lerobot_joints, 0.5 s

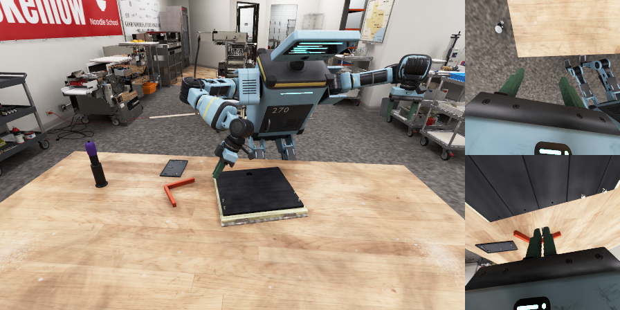R joints -44 121 62 100 -107 92 -47, 519 -461 96, 2 -48 -88, 100 -2 3, 6. L joints 155 69 -105 112 -73 101 13, 441 370 260, 1 0 -100, -50 -86 0, 71. Torso joints 352. Base. Camera 1292 -552 594, -87 17 -47, 19 98 1
{"right_j1.pos": -44.0, "right_j2.pos": 120.8, "right_j3.pos": 62.4, "right_j4.pos": 100.3, "right_j5.pos": -107.5, "right_j6.pos": 91.9, "right_j7.pos": -46.8, "right_grip.pos": 6, "left_j1.pos": 154.8, "left_j2.pos": 69.1, "left_j3.pos": -104.6, "left_j4.pos": 111.6, "left_j5.pos": -72.8, "left_j6.pos": 101.3, "left_j7.pos": 12.6, "left_grip.pos": 65, "t1.pos": 351.6, "forward.pos": 0.0, "left.pos": 0.0, "turn_left.pos": 0.0}

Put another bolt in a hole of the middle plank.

{"right_j1.pos": -48.9, "right_j2.pos": 133.1, "right_j3.pos": 60.0, "right_j4.pos": 92.0, "right_j5.pos": -110.7, "right_j6.pos": 94.1, "right_j7.pos": -43.0, "right_grip.pos": 0, "left_j1.pos": 155.0, "left_j2.pos": 69.1, "left_j3.pos": -104.5, "left_j4.pos": 111.6, "left_j5.pos": -72.6, "left_j6.pos": 101.6, "left_j7.pos": 12.6, "left_grip.pos": 65, "t1.pos": 348.6, "forward.pos": 0.0, "left.pos": -0.1, "turn_left.pos": 0.0}
